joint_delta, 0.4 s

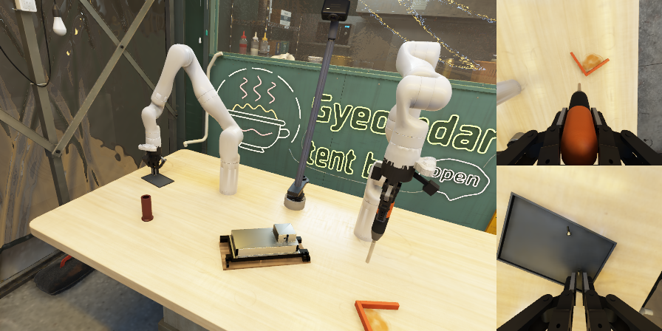R joints -84 38 -6 113 7 29 88, 135 -734 792, 0 0 -100, 26 -97 0, 8. L joints 19 7 22 95 -2 79 -78, 419 331 1089, -1 1 -100, 99 -15 -1, 35. Camera 1173 251 1484, -83 -36 -42, -43 90 8

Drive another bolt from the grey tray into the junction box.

R501506502503502490499501 L500500500498500502499491
